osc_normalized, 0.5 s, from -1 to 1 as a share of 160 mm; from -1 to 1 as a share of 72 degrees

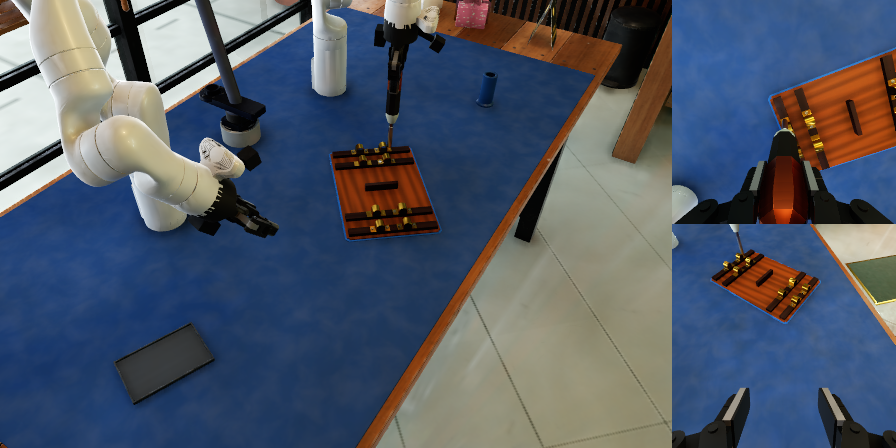R 381 -373 960, 15 62 -77, 97 -25 0, 60. L 360 151 968, -2 0 -100, 34 -94 -1, 30. Camera 875 -877 1617, -40 60 -70, 83 55 0

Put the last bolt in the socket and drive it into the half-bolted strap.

[0.000, 0.000, 0.000, 0.000, 0.000, 0.000, -0.40, 0.003, -0.002, -0.007, 0.000, 0.000, 0.000, 0.99]
